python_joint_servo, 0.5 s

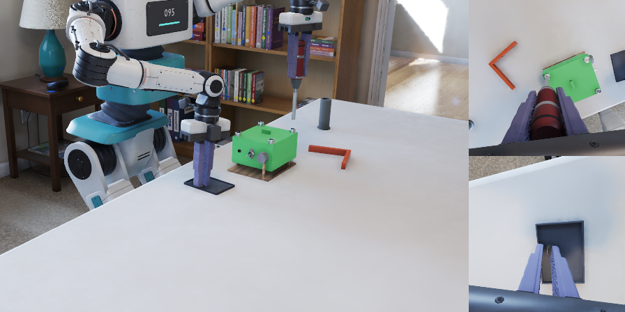R joints 76 46 -97 108 -107 83 -96, 417 -221 18, -1 -10 -99, 34 93 -10, 14. L joints 112 13 -102 66 -68 93 -146, 538 74 277, 0 0 -100, -29 -96 0, 34. Torso joints 336. Camera 1226 -1449 615, -47 81 -34, 86 51 3
right.servo_j([1.335, 0.798, -1.688, 1.880, -1.860, 1.448, -1.667])
right.gripper.move(0.014)
left.servo_j([1.953, 0.231, -1.773, 1.145, -1.188, 1.630, -2.551])
left.gripper.move(0.034)
torso.move(0.336)

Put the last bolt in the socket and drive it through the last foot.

right.servo_j([1.336, 0.797, -1.686, 1.879, -1.861, 1.447, -1.666])
right.gripper.move(0.000)
left.servo_j([1.955, 0.231, -1.773, 1.145, -1.187, 1.631, -2.550])
left.gripper.move(0.000)
